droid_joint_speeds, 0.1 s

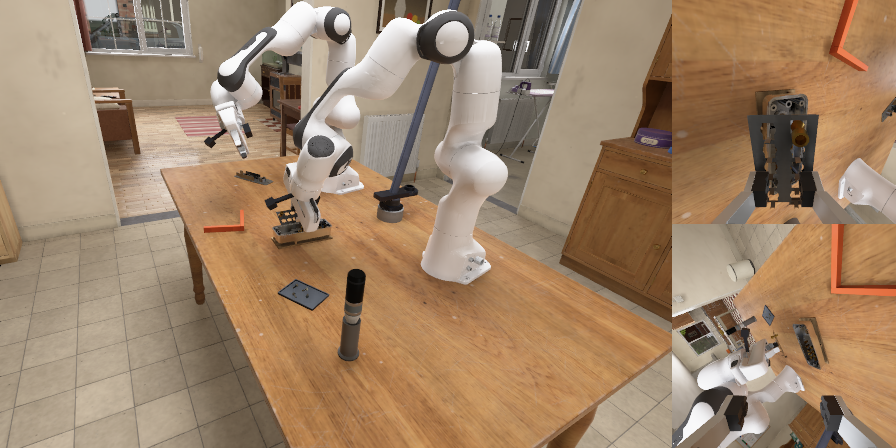R joints 5 -4 -1 141 65 62 -17, 511 -207 258, 1 80 -60, -40 -55 -74, 61. L joints 17 8 19 146 69 23 -29, 434 75 132, 0 -49 -87, -2 -87 49, 25. Camera 879 1028 630, -47 -76 -45, -87 50 6

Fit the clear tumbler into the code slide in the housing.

[-0.15, -0.26, -0.08, 0.23, -0.46, -0.10, 0.36, 0.23, 0.91, 0.02, -0.65, 0.32, -1.90, -0.39, 2.00, 1.00]
